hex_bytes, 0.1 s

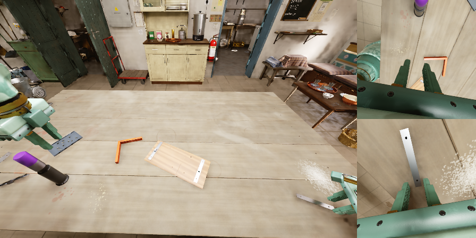R 579 530 105, 0 100 0, 38 0 93, 30. L -393 301 224, 1 100 0, 2 0 100, 28. Base. Camera 1334, 0 68 73, 100 0 0

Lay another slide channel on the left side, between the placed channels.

7FE7FC801800800800BB1800800800800800800BF9800800800
